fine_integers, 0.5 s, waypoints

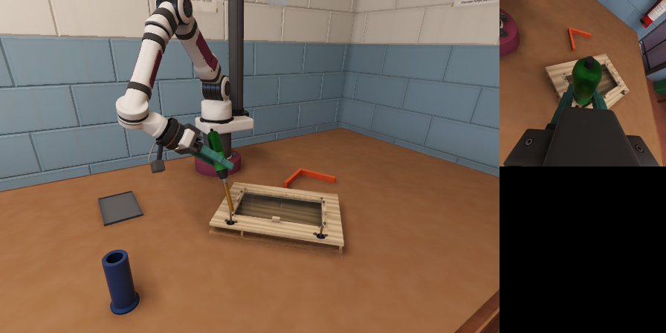R 294 -118 145, 11 78 -61, 92 16 37, 31. Camera 873 -397 426, -78 48 -40, 52 86 2
29400,-11835,14462,-14474,-20539,-10960,3121

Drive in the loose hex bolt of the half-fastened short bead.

29175,-11816,14188,-14399,-20645,-11061,0
